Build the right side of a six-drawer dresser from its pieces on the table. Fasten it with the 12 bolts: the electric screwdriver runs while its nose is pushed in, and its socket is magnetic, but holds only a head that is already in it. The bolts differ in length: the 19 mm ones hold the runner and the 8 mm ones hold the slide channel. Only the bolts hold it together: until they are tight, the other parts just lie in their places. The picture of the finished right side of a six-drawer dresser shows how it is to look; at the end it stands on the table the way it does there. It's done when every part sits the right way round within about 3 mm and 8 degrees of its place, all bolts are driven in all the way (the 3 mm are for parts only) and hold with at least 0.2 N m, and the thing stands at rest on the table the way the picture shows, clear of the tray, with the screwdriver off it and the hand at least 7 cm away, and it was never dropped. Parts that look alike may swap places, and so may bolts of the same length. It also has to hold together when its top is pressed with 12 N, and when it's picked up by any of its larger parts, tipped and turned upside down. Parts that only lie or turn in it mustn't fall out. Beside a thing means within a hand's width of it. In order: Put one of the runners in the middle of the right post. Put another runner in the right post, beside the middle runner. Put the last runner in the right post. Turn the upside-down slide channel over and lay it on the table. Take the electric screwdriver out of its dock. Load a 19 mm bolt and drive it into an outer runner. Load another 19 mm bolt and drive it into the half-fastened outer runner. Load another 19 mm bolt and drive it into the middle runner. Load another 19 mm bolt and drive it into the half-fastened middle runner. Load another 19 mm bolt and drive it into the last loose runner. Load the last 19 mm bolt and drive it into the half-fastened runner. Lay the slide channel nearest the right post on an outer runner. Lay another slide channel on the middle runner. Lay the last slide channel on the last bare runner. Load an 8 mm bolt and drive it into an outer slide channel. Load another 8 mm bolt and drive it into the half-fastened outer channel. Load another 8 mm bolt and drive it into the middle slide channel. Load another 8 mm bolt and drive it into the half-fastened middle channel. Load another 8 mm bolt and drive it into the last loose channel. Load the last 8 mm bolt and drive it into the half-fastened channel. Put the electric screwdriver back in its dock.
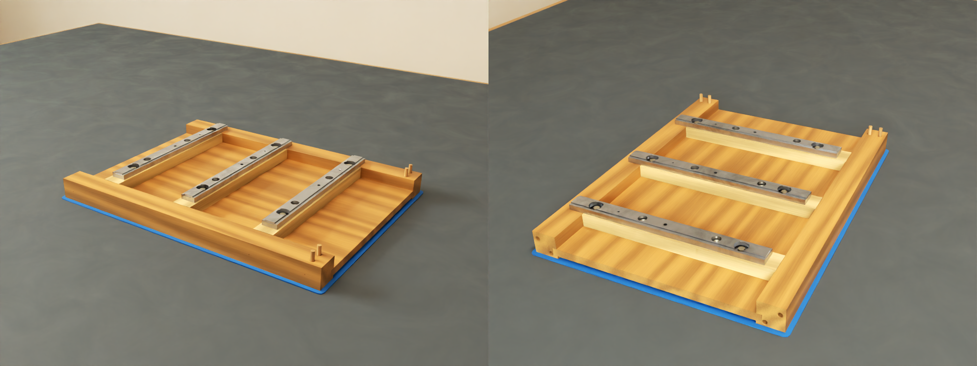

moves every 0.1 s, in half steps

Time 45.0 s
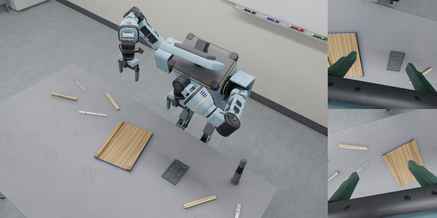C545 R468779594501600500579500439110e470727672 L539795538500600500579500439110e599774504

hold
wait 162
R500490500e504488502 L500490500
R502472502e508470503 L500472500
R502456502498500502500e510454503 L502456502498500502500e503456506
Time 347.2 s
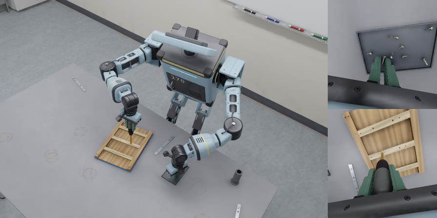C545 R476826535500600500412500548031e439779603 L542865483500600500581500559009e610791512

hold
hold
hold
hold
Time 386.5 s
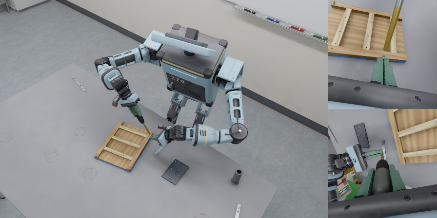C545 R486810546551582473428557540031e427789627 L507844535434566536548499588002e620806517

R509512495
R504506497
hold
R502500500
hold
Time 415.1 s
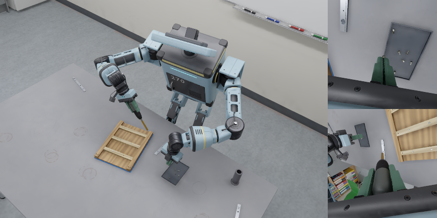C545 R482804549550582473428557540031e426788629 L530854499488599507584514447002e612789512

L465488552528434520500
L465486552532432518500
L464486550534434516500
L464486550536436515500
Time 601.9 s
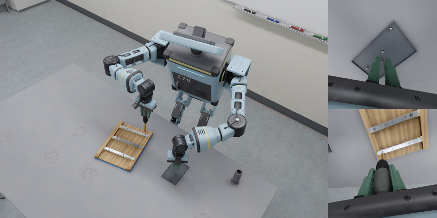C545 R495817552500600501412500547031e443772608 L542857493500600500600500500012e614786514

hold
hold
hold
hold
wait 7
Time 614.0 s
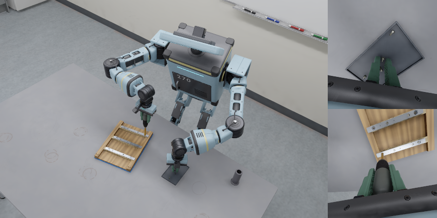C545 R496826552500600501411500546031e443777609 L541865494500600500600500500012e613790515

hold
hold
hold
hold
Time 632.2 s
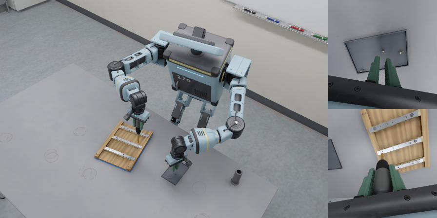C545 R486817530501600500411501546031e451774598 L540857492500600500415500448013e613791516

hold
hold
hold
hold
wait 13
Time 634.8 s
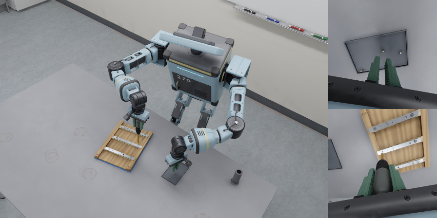C545 R486817530501600500411501546031e451774598 L540857492500600500415500448013e613791516

hold
hold
hold
hold
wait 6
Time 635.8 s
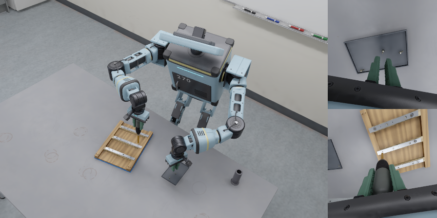C545 R486817530501600500411501546031e451774598 L540857492500600500415500448013e613791516

hold
hold
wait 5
R500510500
R500528502
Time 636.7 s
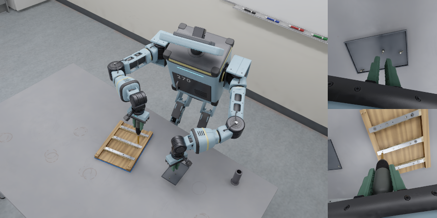C545 R487819530501600500411501546031e451774598 L540857492500600500415500448013e613791516

R500530502
R500516500e500500502
R500506500
R500502500
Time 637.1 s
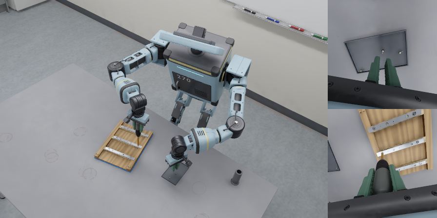C545 R486823531501600500411501546031e451776599 L540857492500600500415500448013e613791516

hold
R500500500
R500500500
hold
R500502500
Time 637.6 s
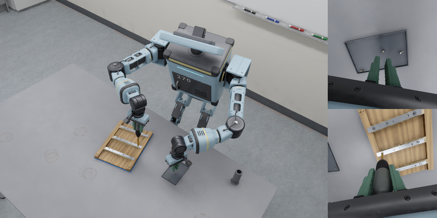C545 R486824531501600500411501546031e451776599 L540857492500600500415500448013e613791516

hold
R500502500
R500502500
hold
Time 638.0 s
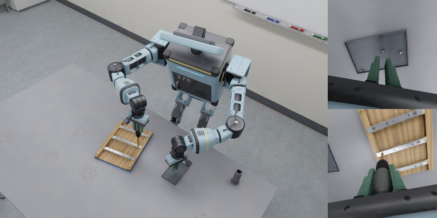C545 R486825530501600500411501546031e451777599 L540857492500600500415500448013e613791516

hold
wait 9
L500504500
L500510500
L500512500
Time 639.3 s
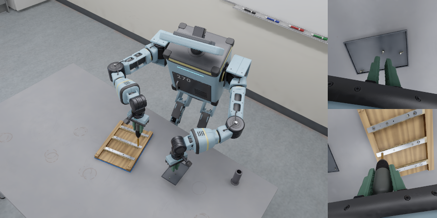C545 R486825530501600500411501546031e451777599 L540858492500600501415500448013e613791516

R500500500 L500510500
L500510500
L502512500
L502512500
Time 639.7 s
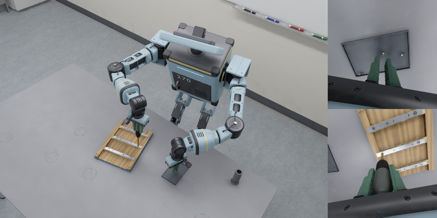C545 R486825530501600500411501546031e451777599 L540861492500600500415500448013e612793516

L500510500
R500500500 L500510502
L500510502
R502502500 L500508500
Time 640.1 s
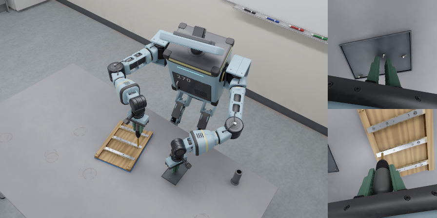C545 R486825530501600500411501546031e451777599 L540863492500600500415500448013e612794517

R502504500 L500504500
R500508500
R500512500 L500502500
R500512500 L500504500
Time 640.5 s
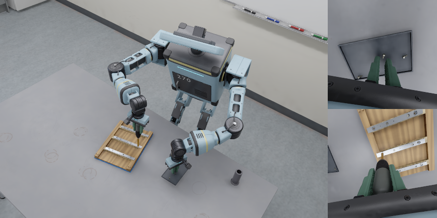C545 R486825530501600500411500546031e451777599 L540864492500600500415500448013e612794517

hold
R500510502 L500502498
L500502498
L498504500
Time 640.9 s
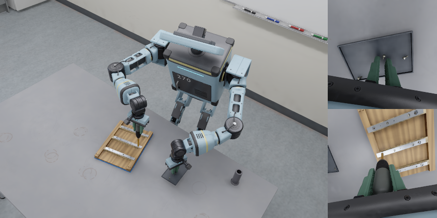C545 R487826531501600500411501546031e451777599 L540865492499600500415500448013e612794517

L498506500
hold
L500502498
R500510500
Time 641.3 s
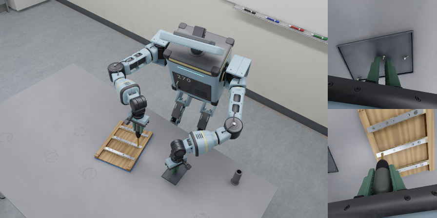C545 R486826531501600500411500546031e451777599 L540865492499600500415500448013e612795517

hold
hold
hold
hold
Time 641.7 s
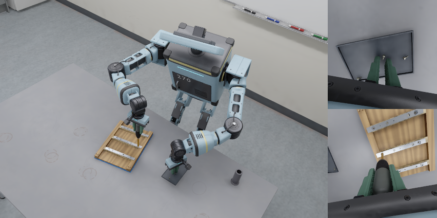C545 R486826531501600500411500546031e451777599 L540865492500600500415500448013e612795517

hold
R500510500
hold
hold
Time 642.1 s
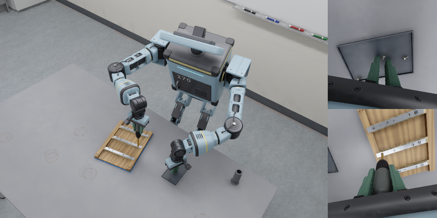C545 R486826531501600500411500546031e451777599 L540865492500600500415500448013e612795517

hold
hold
hold
R500510500
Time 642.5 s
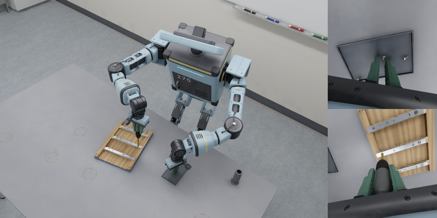C545 R486826531501600500411500546031e451777599 L540865492500600500415500448013e612795517

hold
hold
hold
hold
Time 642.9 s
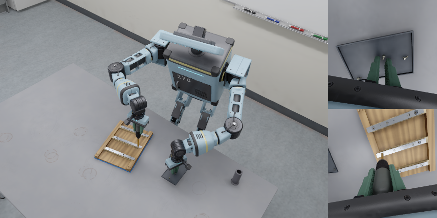C545 R486827531501600500411500546031e451778599 L540865492500600500415500448013e612795517

R498510500
hold
R500510500
hold
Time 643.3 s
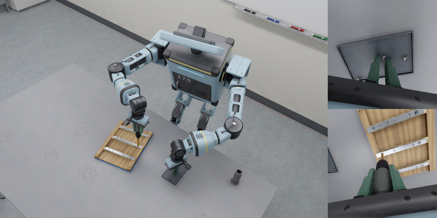C545 R486827531501600500411501546031e451778599 L540865492500600500415500448013e612795517

hold
R500506500
R500500500
R500500500
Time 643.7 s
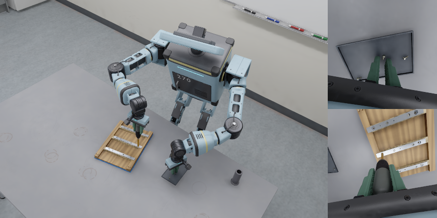C545 R487826531500600500411500546031e451777599 L540865492500600500415500448013e612795517

hold
R500504500
hold
hold
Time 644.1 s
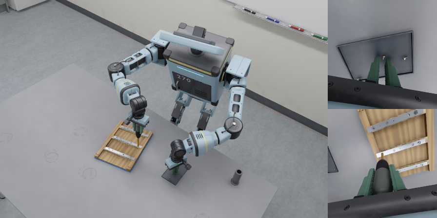C545 R487826531500600500411500546031e451777599 L540865492500600500415500448013e612795517

hold
hold
hold
hold
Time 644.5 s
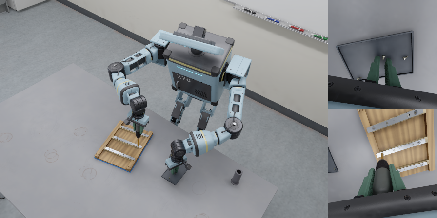C545 R487826531500600500411500546031e451777599 L540865492500600500415500448013e612795517

hold
hold
hold
hold
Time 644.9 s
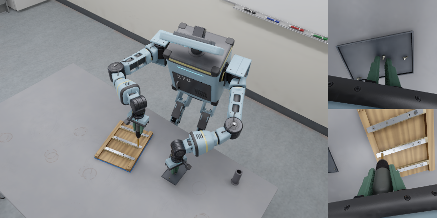C545 R487826531500600500411500546031e451777599 L540865492500600500415500448013e612795517

hold
hold
hold
hold
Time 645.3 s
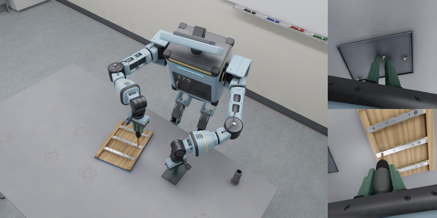C545 R487826531500600500411500546031e451777599 L540865492500600500415500448013e612795517

hold
hold
hold
hold
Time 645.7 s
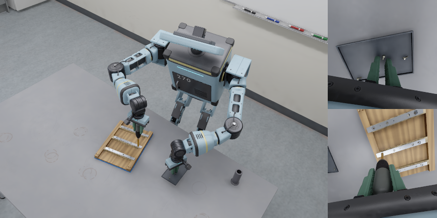C545 R487826531500600500411500546031e451777599 L540865492500600500415500448013e612795517

hold
hold
hold
hold
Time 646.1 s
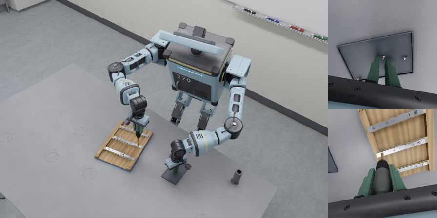C545 R487826531500600500411500546031e451777599 L540865492500600500415500448013e612795517

hold
hold
hold
hold
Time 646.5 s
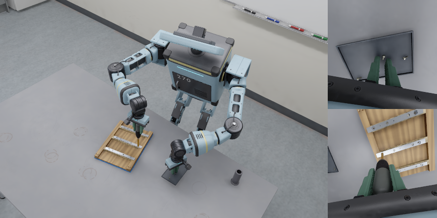C545 R487826531500600500411500546031e451777599 L540865492500600500415500448013e612795517

hold
hold
hold
hold
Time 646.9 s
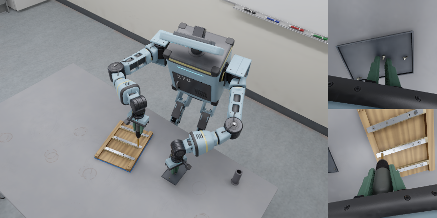C545 R487826531500600500411500546031e451777599 L540865492500600500415500448013e612795517

hold
hold
hold
hold
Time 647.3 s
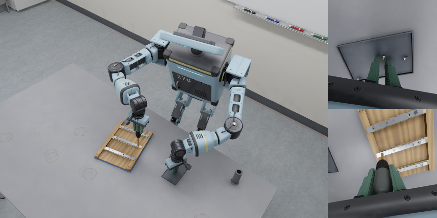C545 R487826531500600500411500546031e451777599 L540865492500600500415500448013e612795517

hold
hold
hold
hold
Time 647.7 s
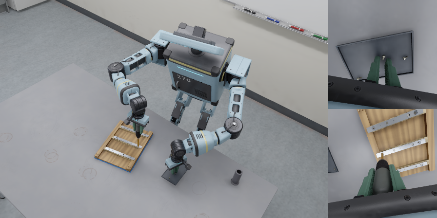C545 R487826531500600500411500546031e451777599 L540865492500600500415500448013e612795517

hold
hold
hold
hold
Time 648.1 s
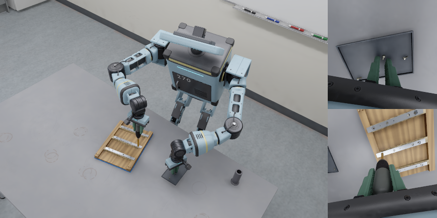C545 R487826531500600500411500546031e451777599 L540865492500600500415500448013e612795517

hold
hold
hold
hold
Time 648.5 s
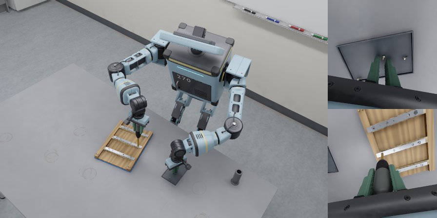C545 R487826531500600500411500546031e451777599 L540865492500600500415500448013e612795517

L500502500500500500487
hold
hold
hold
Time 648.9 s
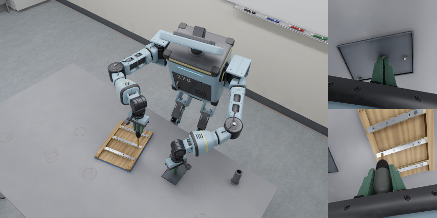C545 R487826531500600500411500546031e451777599 L540865492500600500415500448002e612795517

L500500500
L500492500
L500480500
L498466502500504500500
